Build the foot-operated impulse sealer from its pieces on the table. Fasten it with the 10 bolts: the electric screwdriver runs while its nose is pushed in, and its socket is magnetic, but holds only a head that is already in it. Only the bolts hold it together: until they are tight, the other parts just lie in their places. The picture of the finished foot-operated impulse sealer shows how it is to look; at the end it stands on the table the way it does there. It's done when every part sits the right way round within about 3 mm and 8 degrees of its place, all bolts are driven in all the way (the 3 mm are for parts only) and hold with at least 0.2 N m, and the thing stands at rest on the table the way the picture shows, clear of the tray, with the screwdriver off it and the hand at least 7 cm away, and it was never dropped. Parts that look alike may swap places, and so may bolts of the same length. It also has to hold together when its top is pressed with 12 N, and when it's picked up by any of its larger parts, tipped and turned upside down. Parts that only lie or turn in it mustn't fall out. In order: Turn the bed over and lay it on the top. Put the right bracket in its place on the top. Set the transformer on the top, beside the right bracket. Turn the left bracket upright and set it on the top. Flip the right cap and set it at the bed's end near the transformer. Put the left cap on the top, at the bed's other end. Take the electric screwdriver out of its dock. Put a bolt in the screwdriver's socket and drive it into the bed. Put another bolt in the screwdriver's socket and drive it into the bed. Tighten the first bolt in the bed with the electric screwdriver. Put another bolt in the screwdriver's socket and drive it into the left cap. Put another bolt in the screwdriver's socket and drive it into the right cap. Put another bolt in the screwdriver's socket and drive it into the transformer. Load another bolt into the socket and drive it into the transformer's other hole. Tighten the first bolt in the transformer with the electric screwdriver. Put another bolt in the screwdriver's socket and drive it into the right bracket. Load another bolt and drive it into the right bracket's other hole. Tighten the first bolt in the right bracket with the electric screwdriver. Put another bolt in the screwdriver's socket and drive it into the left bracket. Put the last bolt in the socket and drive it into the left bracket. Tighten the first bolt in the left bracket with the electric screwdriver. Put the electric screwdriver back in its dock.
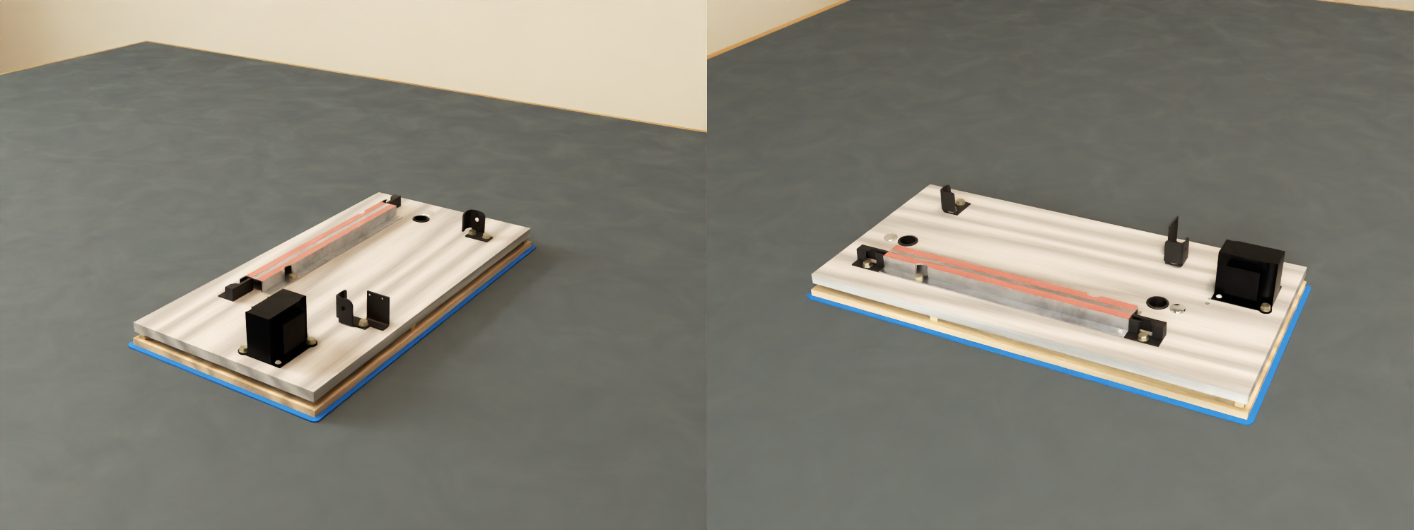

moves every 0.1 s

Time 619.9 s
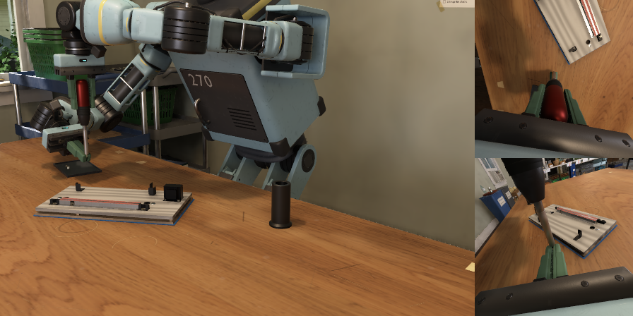C515 R403588560567536435430500428001e387579670 L403556560499600500421499439033e472508525

L500499500500490500500
hold
hold
hold
Le498512500
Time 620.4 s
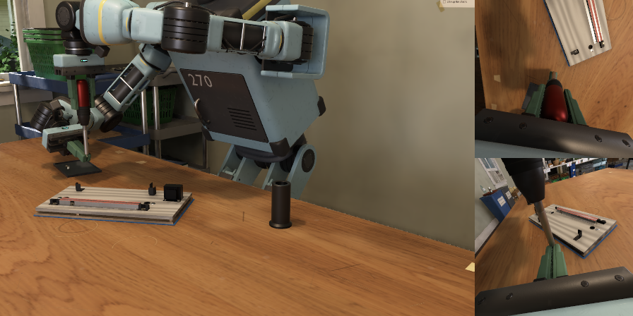C515 R403588560567536435430500428001e387579670 L403556560500600500427499432033e472508525

hold
hold
hold
hold
hold
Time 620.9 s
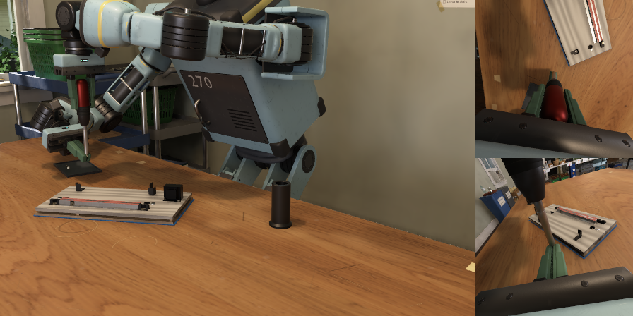C515 R403588560567536435430500428001e386579670 L403556560500600500427500432033e471511525

hold
hold
hold
hold
hold
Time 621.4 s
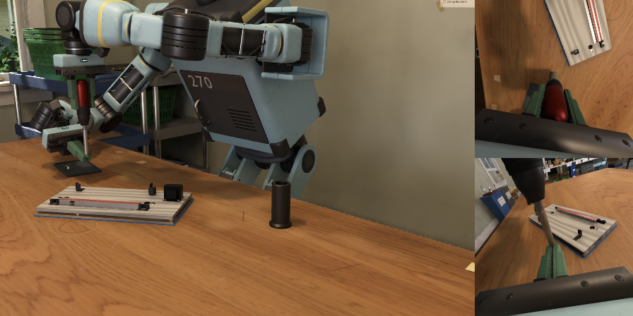C515 R403588560567536435430500428001e386579670 L403556560500600500427500432033e471511524

hold
hold
hold
hold
hold
hold
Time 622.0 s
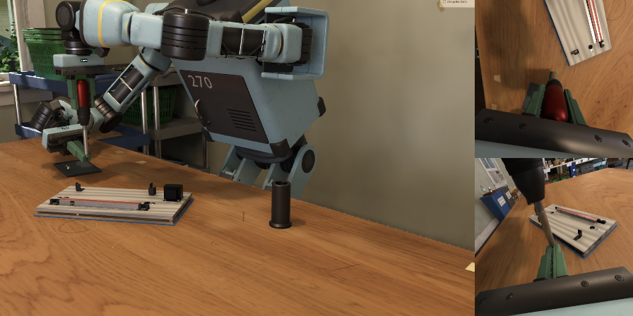C515 R403588560567536435430500428001e386579670 L403556560500600500427500432033e471511524

hold
hold
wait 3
R500500500500500500514
R500500500500500500508 L500500500
hold
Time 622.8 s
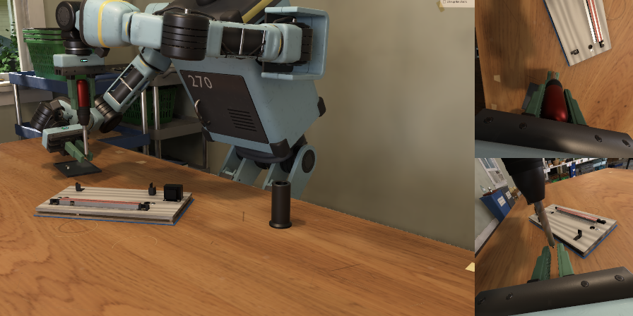C515 R403588560567536435430500428010e386579670 L403556560499600500427499432033e471511524

hold
R497499503
R491498510501500500500
R486498516506502499500
R487501517515506496500
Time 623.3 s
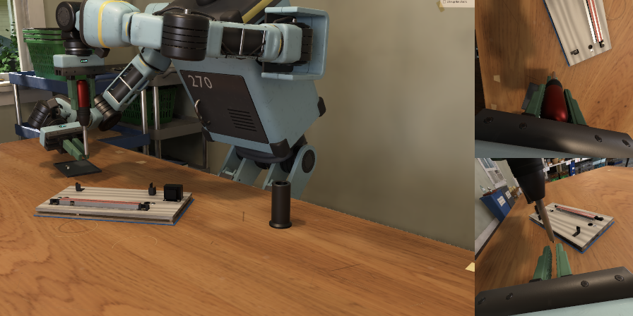C515 R399587564566538435429503429010e385577673 L403556560499600500427499432033e471511524

R490504515522510495500 L502497500500501500500
R492505514525512494500 L507492496500503500500
R493505514525513494500 L514490490500506500500
R493506514525514495500 L525497481500511500500
R492506515524515496500 L534505475500516500500
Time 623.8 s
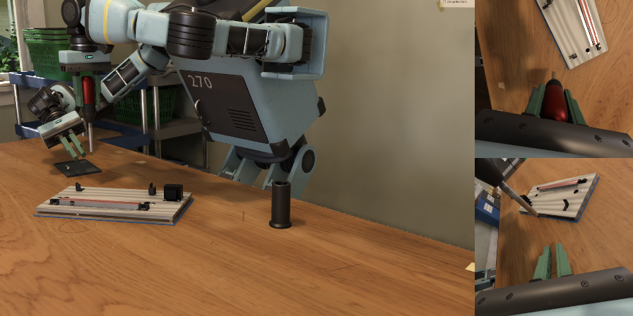C515 R395590572557559443418537456010e378569678 L409554556499600499420499440033e477511519

R492505515524516496500 L538508472500518500500
R493505515523517497500 L538507473500518499500
R492505515523518497500 L539506473500518499500
R492506515522519498500 L540506473500518499500
R492505514521520499500 L540507472500518499500
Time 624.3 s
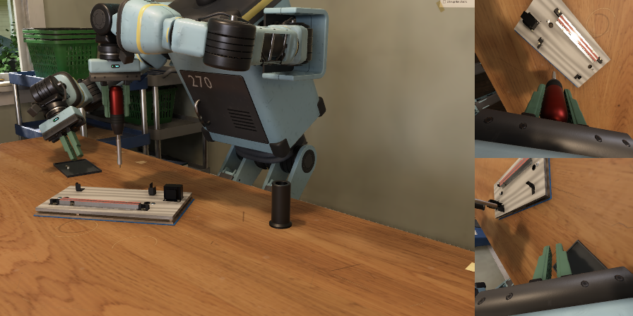C515 R390593580544578456414551504010e374562680 L430558541499600500405499470033e497515504

R492505514520520499500 L539509473500518499500
R491505515519521500500 L538511475500517500500e544506486
R492505516519522501504 L533512479500515500500
R492504515518523502500 L521513487500509499500
R492506515517523503497 L510513494500504499500
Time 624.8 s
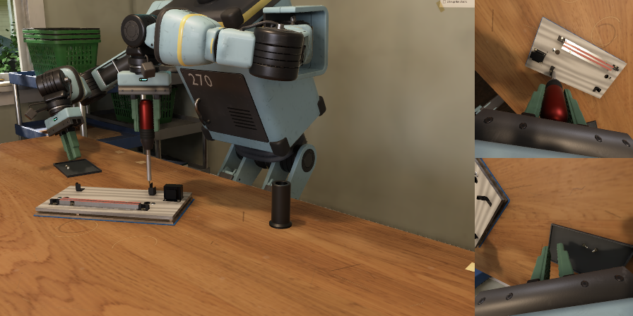C515 R386596588528591471426540555014e372558680 L449564529500600500400500497033e518519497

R491505515516524504500
R492505515515524504500 L500500499
R492504515514524505500 L500499500500500500500
R491504515513525506500 L500499500
R491503514512525507500 L500499500
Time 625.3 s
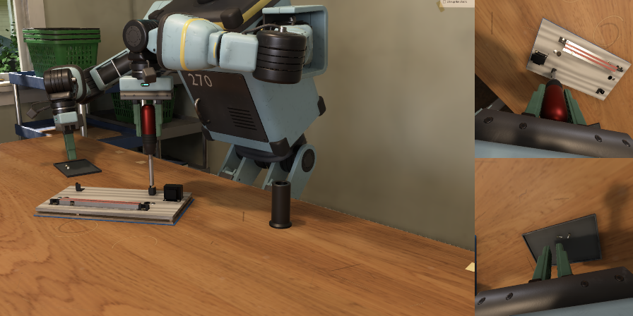C515 R381598596511599488458515589011e371557679 L449566529500600500400500499033e519520497

R492503513511522507500
R494502511508517506500
R496501508505511504500
hold
R499500501501501501500
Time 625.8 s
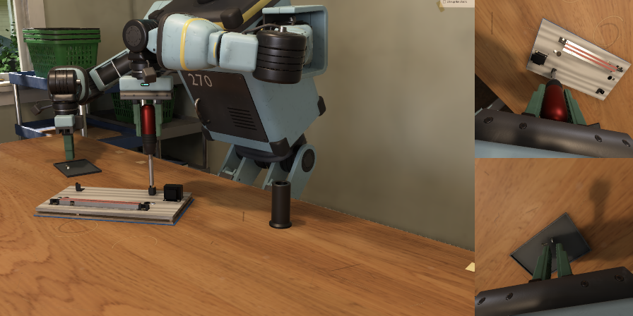C515 R378599601500600500483501599011e371557677 L449566529500600500400500498033e519520497

hold
hold
hold
hold
hold
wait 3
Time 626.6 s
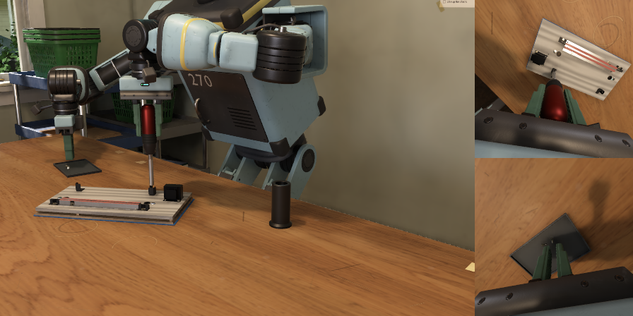C515 R378599601500600500483500599011e371557677 L449566529500600500400500498033e519520497

hold
hold
hold
hold
hold
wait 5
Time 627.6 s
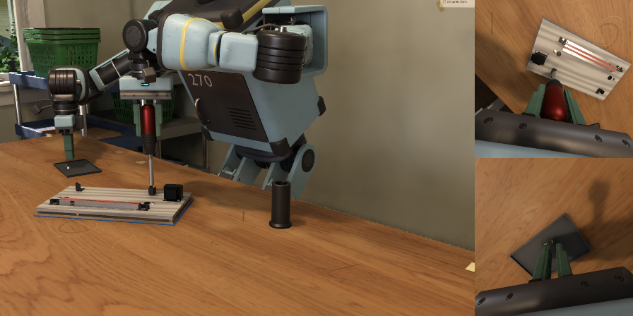C515 R378599601500600500483500599011e371557677 L449566529500600500400500498033e519520497

hold
hold
hold
hold
hold
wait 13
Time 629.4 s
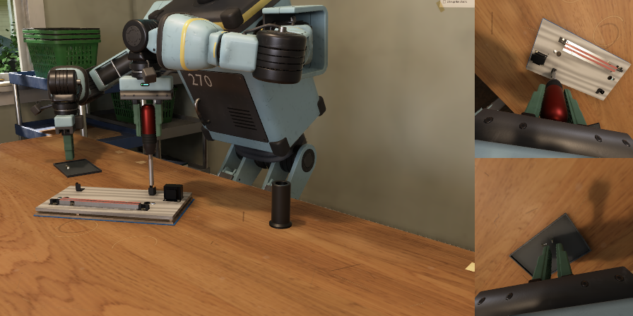C515 R378599601500600500483500599011e371557677 L449566529500600500400500498033e519520497

hold
hold
hold
hold
hold
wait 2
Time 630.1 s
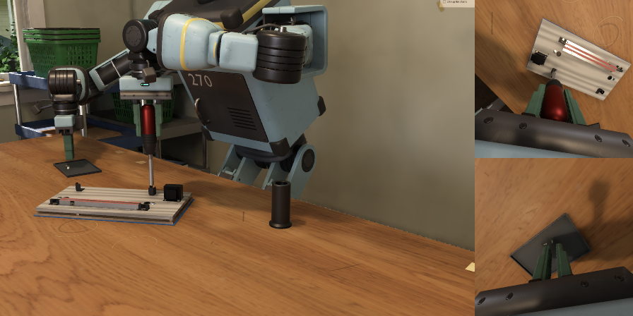C515 R378599601500600500483500599011e371557677 L449566529500600500400500498033e519520497

R499501499 L500500500
R495504498500498500500 L500504499
R491506498500496500500 L500508499
R490508498500496499500 L501507498
R492508498 L501504498
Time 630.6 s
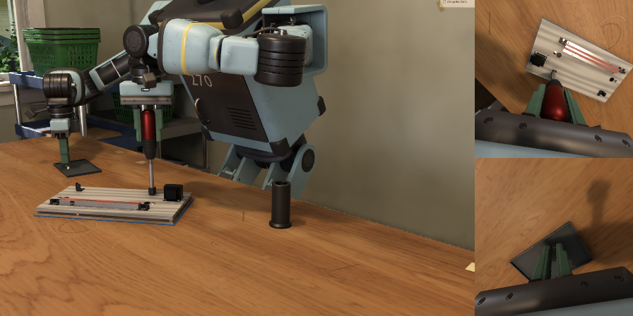C515 R374602600500600500479500598011e371557677 L449569528500600500400500498033e520522497

R496507499500499500500 L501502499
R499506500 L500502500
R500505500 L500502501
R500505500
L500500500
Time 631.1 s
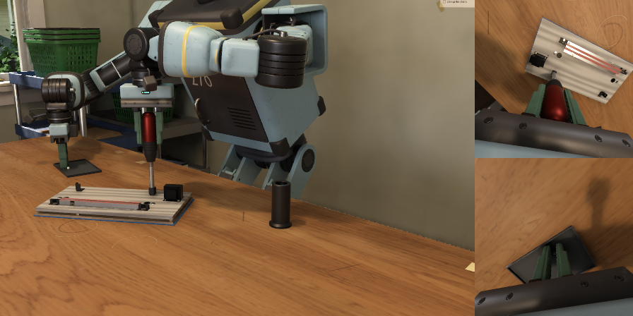C515 R374605600500600500478500598011e371558677 L449570528500600500400500498033e520522497

hold
hold
hold
Re502505500 Le499513501
hold
hold
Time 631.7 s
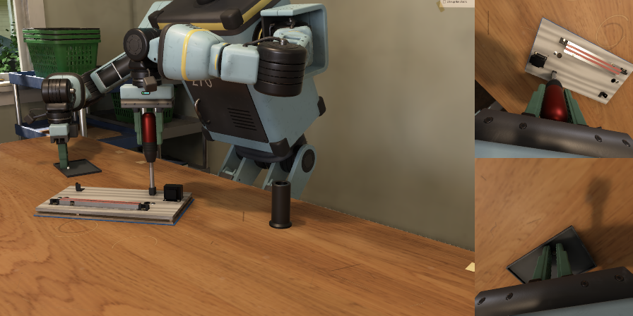C515 R374605600500600500478500598011e372560677 L449570528500600500400500498033e520526498

hold
hold
hold
hold
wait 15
R500500500500500500497
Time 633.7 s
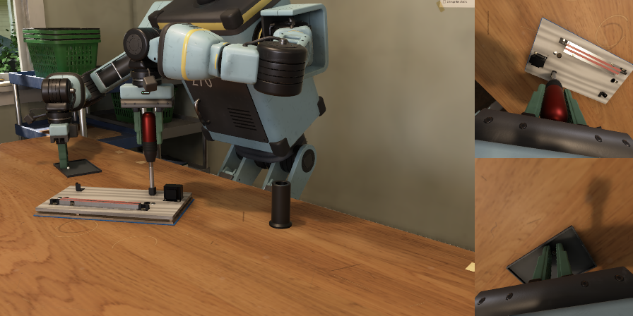C515 R374605600500600500478500598011e372560677 L449570528500600500400500498033e520526497

hold
hold
R500500500500500500497
hold
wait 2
L500501500
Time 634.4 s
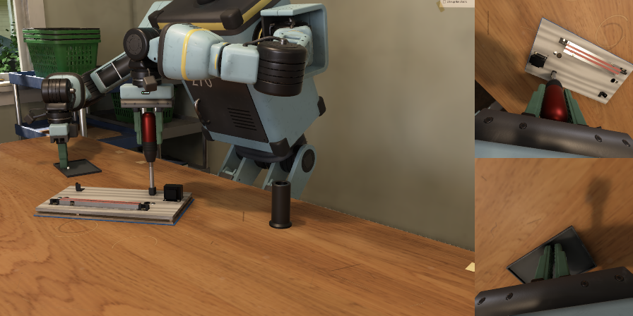C515 R374605600500600500478500598006e372560677 L449570528500600500400500498033e520526497

L499503500
L499505500
R500499501 L499505500
R500497504 L500505499
R500496508
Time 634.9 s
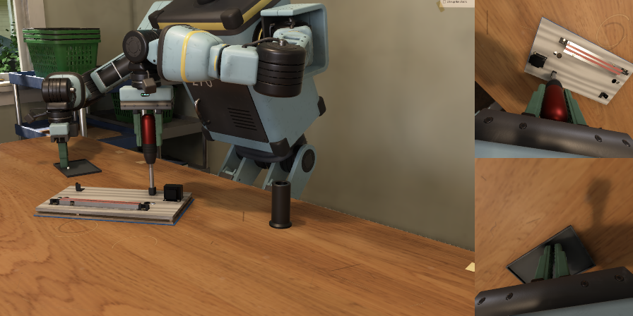C515 R374604601500600500478500598006e372559677 L449572528500600500400500498033e519526498

R500500508
R500504505 L501503500
L500503500
R499501500
hold
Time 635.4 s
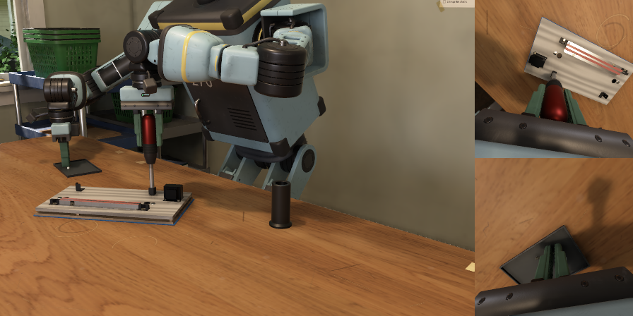C515 R374605603500600500478500598006e372559680 L449572528500600500400500498033e520526498

hold
hold
hold
hold
hold
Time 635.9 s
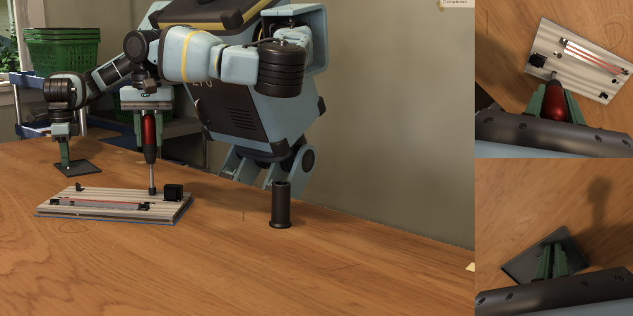C515 R374605603500600500478500598006e372559680 L449572528500600500400500498033e520526498

hold
hold
hold
hold
Re505508500 Le499527505
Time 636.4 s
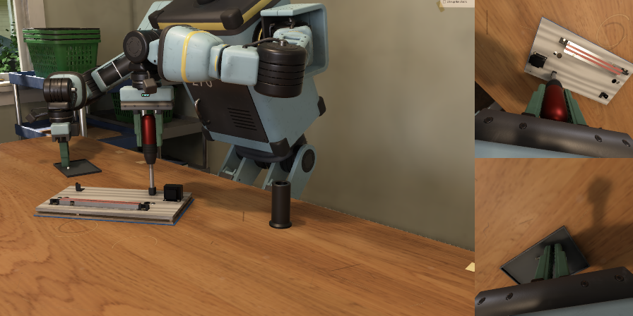C515 R374605603500600500478500598006e372559680 L449571528500600500400500499033e520526498

hold
hold
hold
hold
R500500500
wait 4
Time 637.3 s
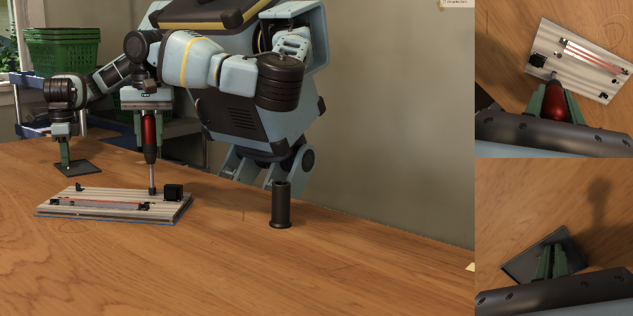C515 R374605603500600500478500598006e373561680 L449572528500600500400500498033e519533499

hold
hold
R500500500500500500506
L500504500e502498499
hold
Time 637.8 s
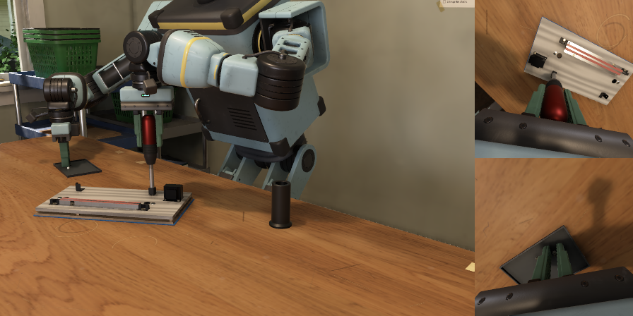C515 R374605603500600500478500598012e373561680 L449572528500600500400500498033e519532499

L500504499e502494498
R500498500 L499505499
R501491500500500499500
R504486500500500497500 L500505500
R510487501501499494503e495490499
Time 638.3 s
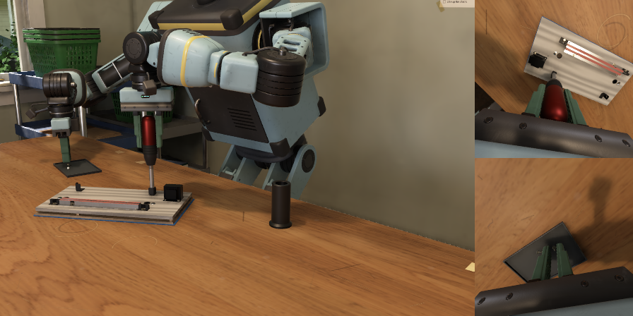C515 R375601604503600500478501598012e372560679 L449572528500600500400500498033e519531498

R513491502502499493500e494488500 L500505499
R508495502501500496497 L500505499
hold
L500505500
hold
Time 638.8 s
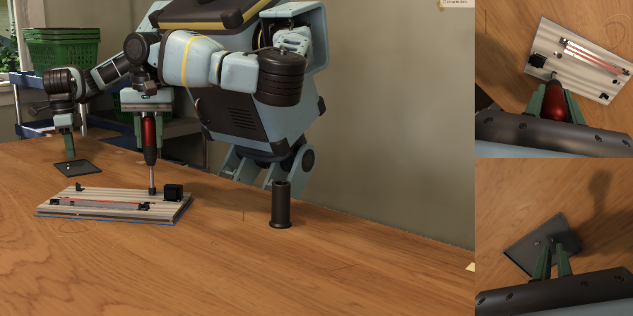C515 R378599604508600501478501597011e371557680 L449573528500600500400500498033e519531498

hold
hold
hold
hold
hold
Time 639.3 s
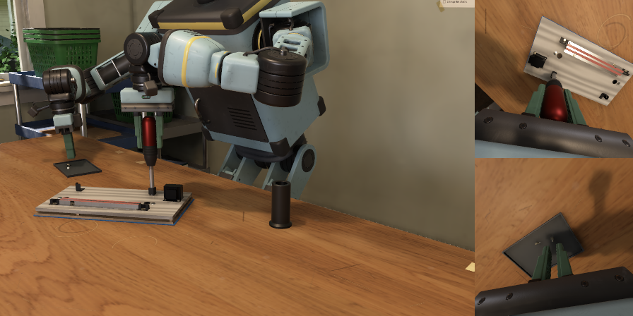C515 R378599604508600501478501597011e371557680 L449573528500600500400500497032e520531498

hold
hold
hold
hold
hold
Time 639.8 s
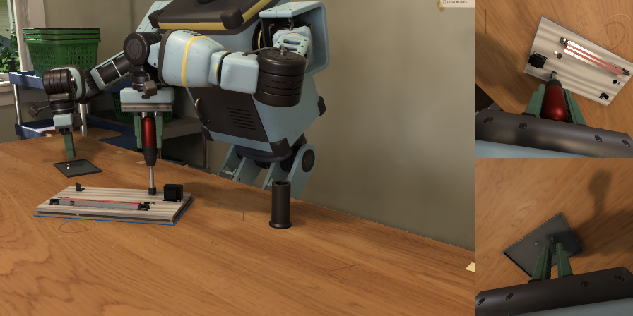C515 R378599604508600501478501597011e371557680 L449573528500600500400500498032e519531498

hold
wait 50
R500502499500502499500 L500503499
R500505499501506499500 L500499499
R501507499501508500500 L500496499
R501508499500509500500 L500494500
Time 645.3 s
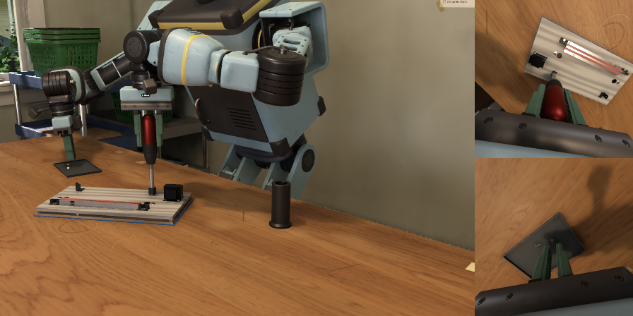C515 R378601604509600502485500599011e371558679 L449572528500600500400500498032e519530498

R501508499500510500500 L500489500
R500508499500509500500 L500480502
R501508499500507500500 L501483505
R500506500 L502492508
R500504500500501500500 L502499509
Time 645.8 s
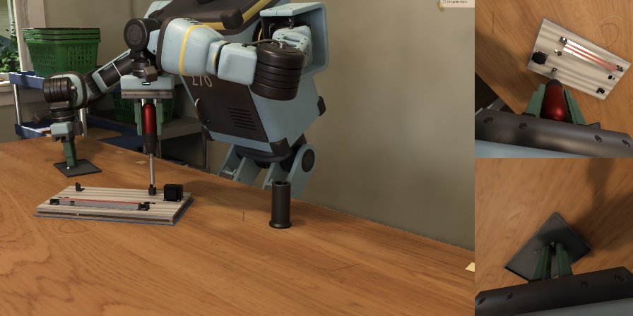C515 R379605604509600500499500600011e373560680 L450566530500600500400500498032e518527498

hold
hold
hold
hold
L500499500e500506501
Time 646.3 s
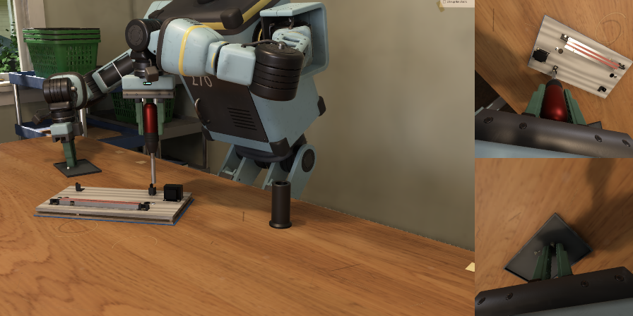C515 R379605604509600500499500600011e373560680 L450566531500600500400500498032e518528498

hold
hold
hold
hold
hold
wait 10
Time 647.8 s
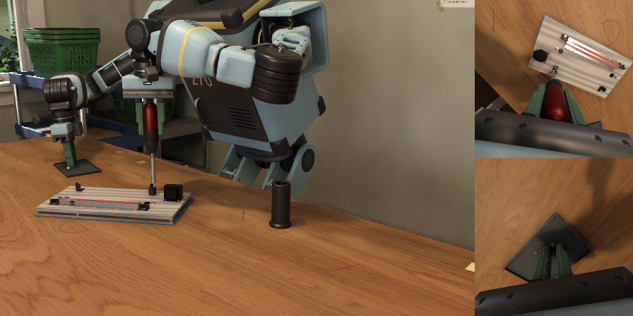C515 R379605604509600500499500600011e373560680 L450566531500600500400500498032e518529498

R500501500500500500497
L500503500
R500501501500500500497 L500508500
L500510501
L500507501
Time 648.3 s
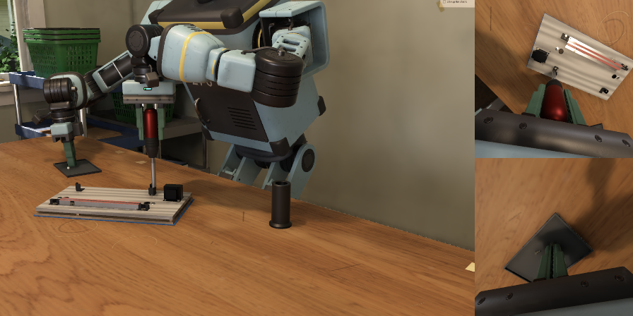C515 R379605604509600500499500600002e373560680 L450569531500600500400500498032e518531499

L500504500
R500501500500500500497 L500503500
L500503500
L500502500
R500501500500500500504
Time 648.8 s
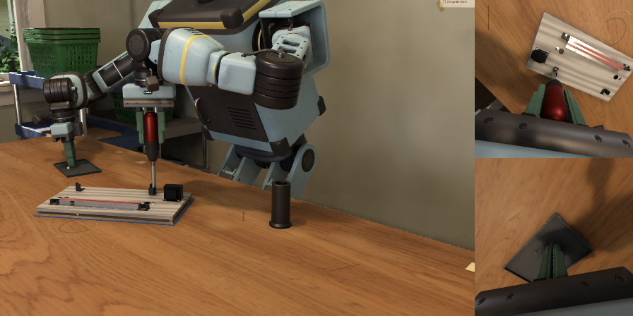C515 R379605604509600500499500600002e373560680 L450571531500600500400500498032e518532499

hold
hold
hold
hold
hold
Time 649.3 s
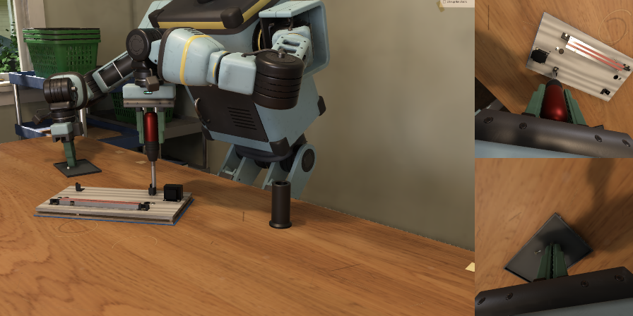C515 R379605604509600500499500600002e373560680 L450571531500600500400500498032e518532499

hold
hold
hold
hold
Re502506499 Le499508501
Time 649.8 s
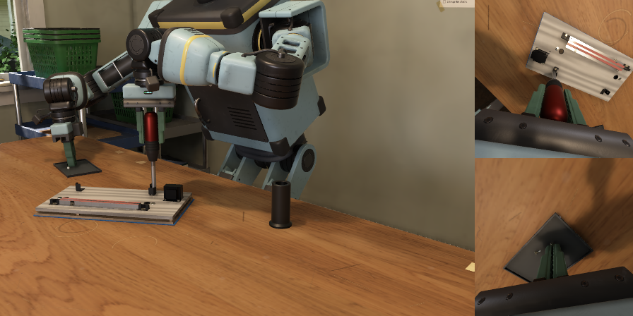C515 R379605604509600500499500600002e373560680 L450571531500600500400500498032e518532499

hold
hold
hold
hold
hold
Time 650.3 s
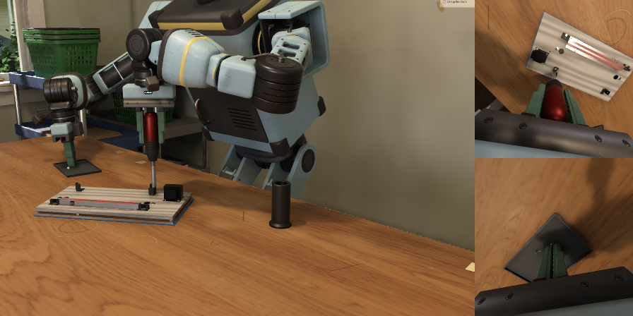C515 R379605604509600500499500600002e373561680 L450571531500600500400500498032e518534499

L500501500
L500502500
L500504500
L500506500
hold
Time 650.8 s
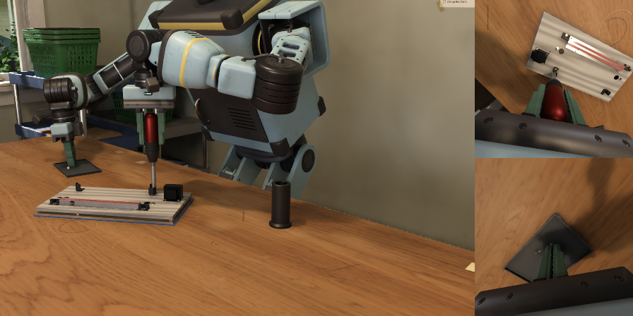C515 R379605604509600500499500600002e373561680 L450571531500600500400500498032e518534499

L500504500
hold
L501503500
hold
L500503500
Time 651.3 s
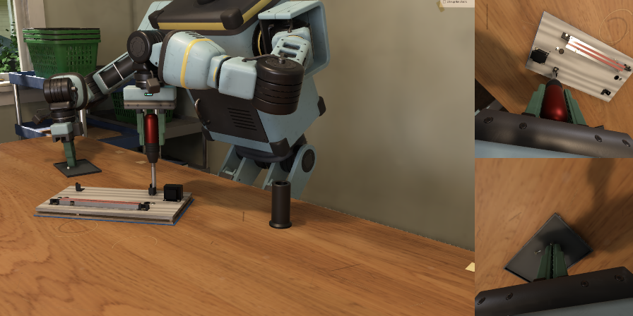C515 R379605604509600500499500600002e373561680 L450572531499600500400499498032e518534499

hold
hold
hold
hold
hold
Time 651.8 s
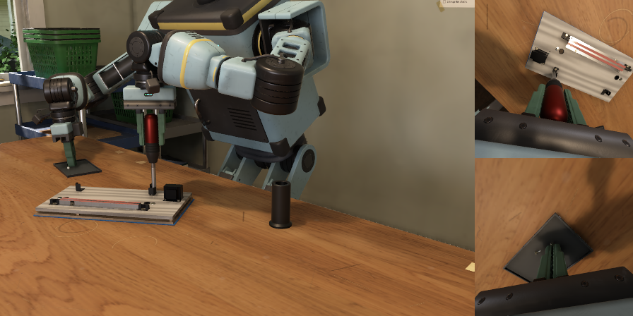C515 R379605604509600500499500600002e373561680 L450572531500600500400500498032e518534499

hold
hold
Le500509502
hold
hold
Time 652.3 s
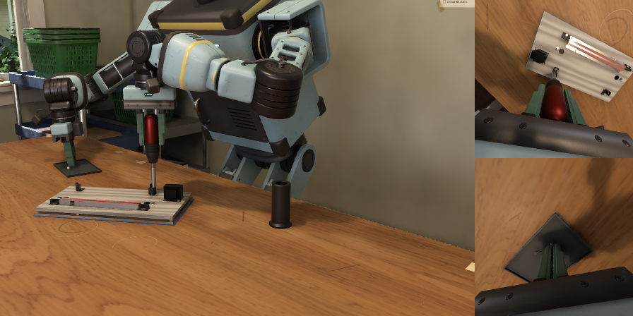C515 R379605604509600500499500600002e373561680 L450572531500600500400500498032e518536500

hold
R501496500500499499500
R501486498499497499500 Le501496499
R502481493496492498500 L500503500
R507488487492483495500 L500504500e502494498
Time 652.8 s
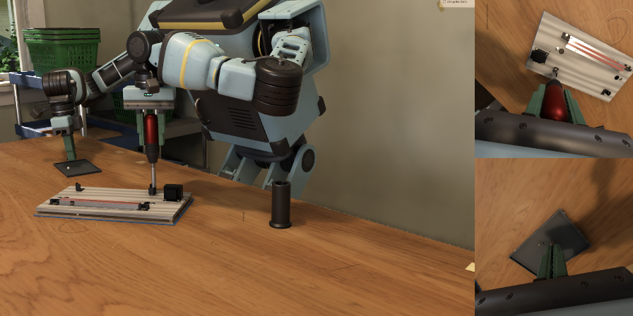C515 R380600602511599497489504599002e373560679 L450572531500600500400500498032e518535499

R510494483488476493500 L500505500e502493498
R509496482486474493500 L499504500e502493498
R509496483485475494500 Le501493498
R510497483484475495500 L500504500
R510497483483475496500 L500505500e503496499
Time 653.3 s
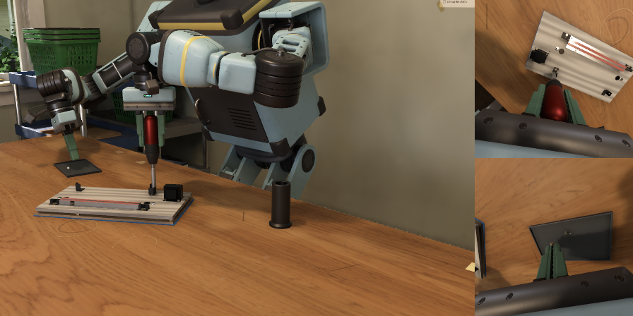C515 R385597592528594480447533579002e373561679 L450573531500600499400500498032e518531498

R510496482482476497500
R510496481481476498500 L500504500
R510497481481477499500
R509496481480478500500
R509495482479478501500
